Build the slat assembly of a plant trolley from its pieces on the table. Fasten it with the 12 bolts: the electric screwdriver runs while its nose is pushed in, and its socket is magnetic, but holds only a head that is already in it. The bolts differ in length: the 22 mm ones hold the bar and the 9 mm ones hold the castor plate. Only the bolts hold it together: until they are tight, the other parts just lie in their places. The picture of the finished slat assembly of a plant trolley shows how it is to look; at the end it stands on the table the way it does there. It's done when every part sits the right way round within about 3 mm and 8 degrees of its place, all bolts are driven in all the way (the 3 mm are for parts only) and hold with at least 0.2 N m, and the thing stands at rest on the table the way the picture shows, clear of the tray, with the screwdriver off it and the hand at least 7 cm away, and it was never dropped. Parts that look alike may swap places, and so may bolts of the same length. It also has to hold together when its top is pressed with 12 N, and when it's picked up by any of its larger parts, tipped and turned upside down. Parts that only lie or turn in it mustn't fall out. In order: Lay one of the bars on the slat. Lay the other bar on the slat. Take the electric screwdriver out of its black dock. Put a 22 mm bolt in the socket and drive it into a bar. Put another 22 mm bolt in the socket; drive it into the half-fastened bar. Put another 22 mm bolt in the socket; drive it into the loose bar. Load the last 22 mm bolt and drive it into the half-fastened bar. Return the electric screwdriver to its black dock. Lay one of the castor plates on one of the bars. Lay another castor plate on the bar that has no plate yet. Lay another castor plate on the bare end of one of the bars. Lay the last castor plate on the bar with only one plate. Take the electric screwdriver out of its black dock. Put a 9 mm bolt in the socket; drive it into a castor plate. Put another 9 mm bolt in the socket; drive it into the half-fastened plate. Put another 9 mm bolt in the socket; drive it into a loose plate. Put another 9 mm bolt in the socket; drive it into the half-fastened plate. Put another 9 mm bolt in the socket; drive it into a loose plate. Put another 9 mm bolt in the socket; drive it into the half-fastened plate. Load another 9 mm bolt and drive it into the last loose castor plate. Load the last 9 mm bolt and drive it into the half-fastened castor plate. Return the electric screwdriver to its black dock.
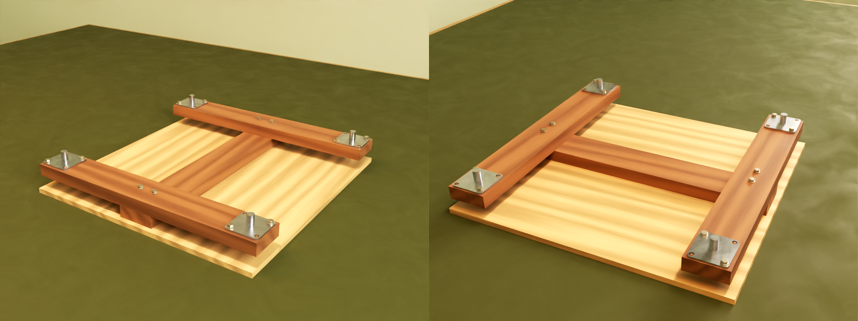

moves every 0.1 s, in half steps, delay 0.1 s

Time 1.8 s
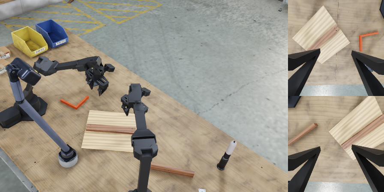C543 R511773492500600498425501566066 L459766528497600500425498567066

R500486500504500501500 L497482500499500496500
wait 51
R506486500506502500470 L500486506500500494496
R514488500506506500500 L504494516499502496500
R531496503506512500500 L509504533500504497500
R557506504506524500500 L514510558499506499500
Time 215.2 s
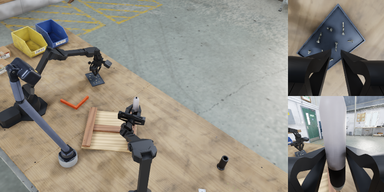C543 R517779522526501597596506474032 L444829640501600500527500596019

L500486506
hold
R494476500
hold
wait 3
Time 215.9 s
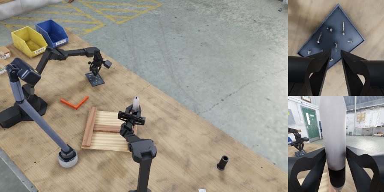C543 R517779522526501597596506474032 L444829640501600500527500596019

hold
hold
hold
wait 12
L500484506503500497489
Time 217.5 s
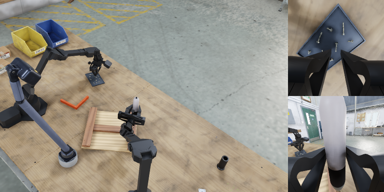C543 R517779522526501597596506474032 L444829640501600500527500596019

L503486506
L506488503503502497500
L508492500
L511498497
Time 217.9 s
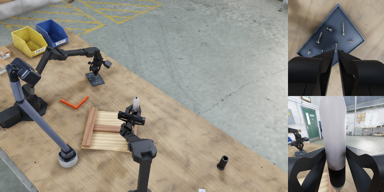C543 R517779522526501597596506474032 L444829640501600500527500596007

L510506496501504499500
L509512495
L507516496
L506516497
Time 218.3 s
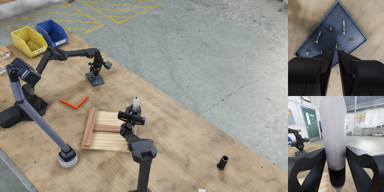C543 R517779522526501597596506474032 L444832640501600499527500596007

L506512497
L504508499500502497493
R494476500 L504504499
L503502497
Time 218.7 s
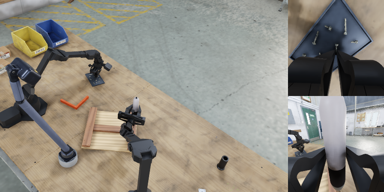C543 R517779522526501597596506474032 L444834640501600500528500596002

R493478498
R492480497
R490484498
R489488497
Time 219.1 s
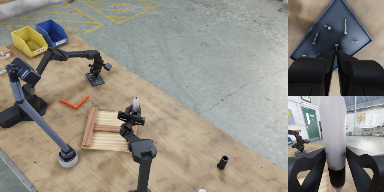C543 R516779522526500597596506474032 L444834640502600500528500596001

R489488497
R490488498
hold
R493482498
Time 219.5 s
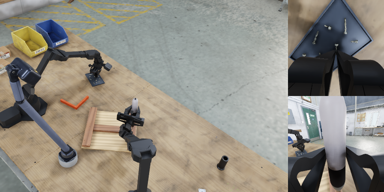C543 R515781522526501597596506474032 L444834640502600500528500596001

R496480499
hold
R496478499
hold
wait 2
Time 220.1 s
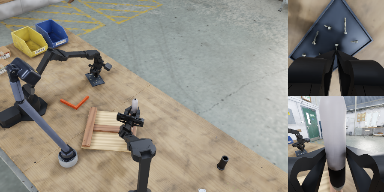C543 R515781521526501597596506474032 L444834640502600500528500596002

hold
hold
hold
hold
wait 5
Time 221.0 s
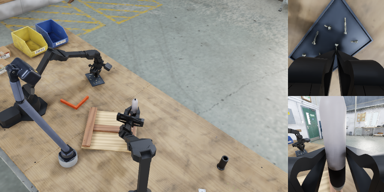C543 R515781521526501597596506474032 L444834640502600500528500596002

hold
hold
hold
hold
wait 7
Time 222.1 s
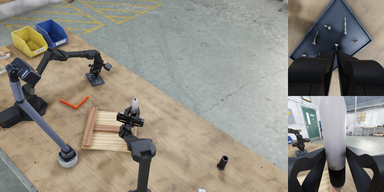C543 R515781521526501597596506474032 L444834640502600500528500596002

hold
R494478500
hold
R494482500
R494484500
R494484500
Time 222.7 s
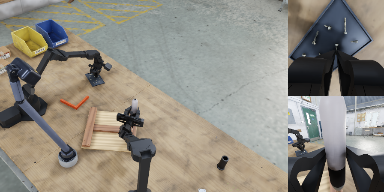C543 R515781521526501597596506474032 L444834640502600500528500596002

R494484500
hold
R493484498
R493486498
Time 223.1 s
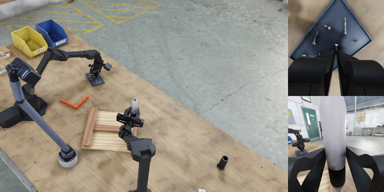C543 R515782521526500597596506474032 L444834640502600500528500596002

R494488500
R494490500
hold
hold
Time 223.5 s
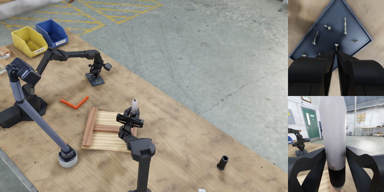C543 R515783521526500597596506474032 L444834640502600500528500596002

hold
R494480500
hold
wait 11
R496480501 L503494500501500499500
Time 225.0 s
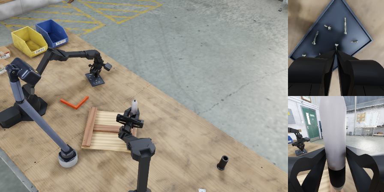C543 R515784521526500597596506474032 L444834640502600500528500596002

R497482500507500499500 L505472509504500496500
R500486500 L505450514507498493500
R504488501506502500500 L507434516
R504492501 L511416512
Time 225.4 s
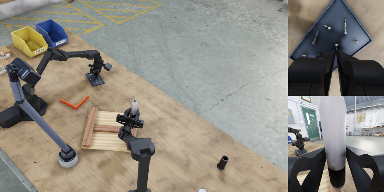C543 R515784521526500596596506474032 L444834640502600499528500596002

R506496503 L527398502
R506500503503500500500 L544398485509496492500
R506502503 L567418460506496494500
R504502501501500499500 L588438432503496494500
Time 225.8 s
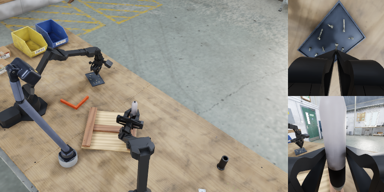C543 R515786521526500597596506474032 L447826638501600499525500597002

R506508500499502499500 L604448409503496494500
R507514499497502500500 L610460392503494494500
R506516500 L608466385501494496500
R506518500 L604466380501494496500
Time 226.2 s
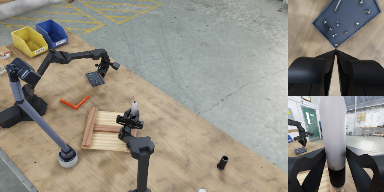C543 R515787522526500597596506474032 L462821622501600500521500598002

L594468376500492494500
R506514497496500501500 L589472370500492494500
L580476364500492494500
L575478359500492494500
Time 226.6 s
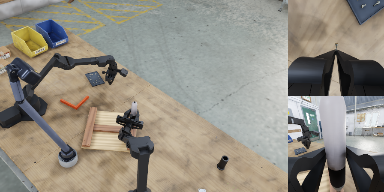C543 R515787522526500597596506474032 L474820605501600499516501599002

R506516497 L571478357500492494500
L565478357500492494500
L555476355500494494500
L547472352500494494500
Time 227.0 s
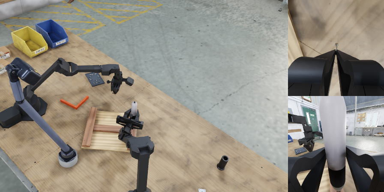C543 R515787522526500597596506474032 L484820579501600499510501599002

L541470349500492494500
R506516497 L535474352500492494500
L528482359500494494500
L521498377500494494500
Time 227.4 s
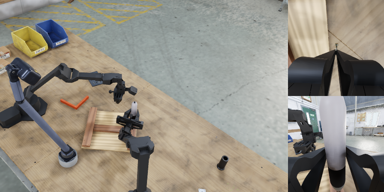C543 R515787522526500597596506474032 L489819556501600498505501600002

L513516404499496496500
L510530432499496496500
L506542461
L502548479
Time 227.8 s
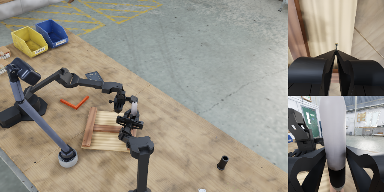C543 R515787522526500597596506474032 L490825543501600498503502600002

L502542490500498497500
R504516496 L502532493
L502522493500500500500
R506516497 L502516493
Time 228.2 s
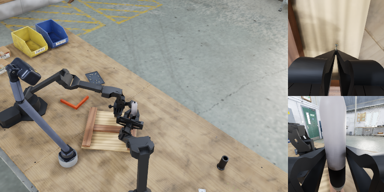C543 R515787522526500597596506474032 L490833542501600498502502600002

L501510496501500501500
R506516497 L501510496
L501512496500500503500
hold
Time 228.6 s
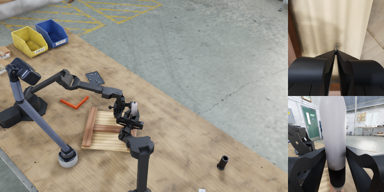C543 R515788522526500597596506474032 L490834542500600499502501600002

hold
hold
hold
R507516496
